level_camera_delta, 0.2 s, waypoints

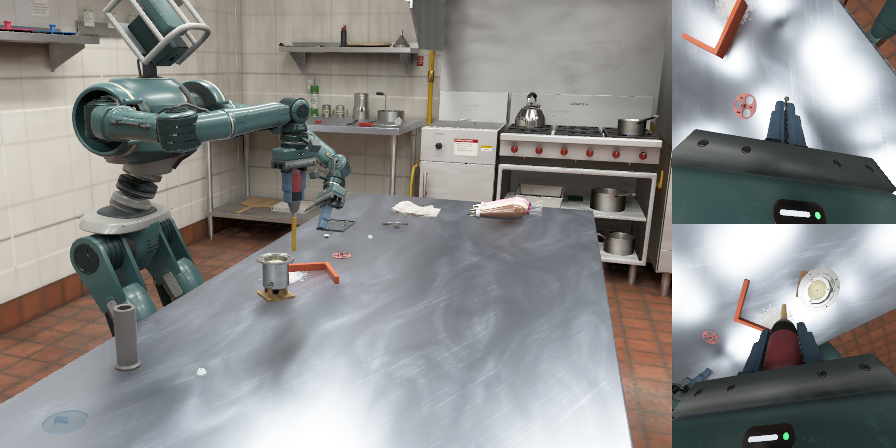R -98 321 1603, 0 100 -1, -62 -1 -78, 35. L -36 483 1970, -25 79 -56, -48 40 78, 2. Base. Camera 553, 0 24 97, 100 -1 0

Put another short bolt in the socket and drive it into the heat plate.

R500499500500500500465 L493498449489489515501
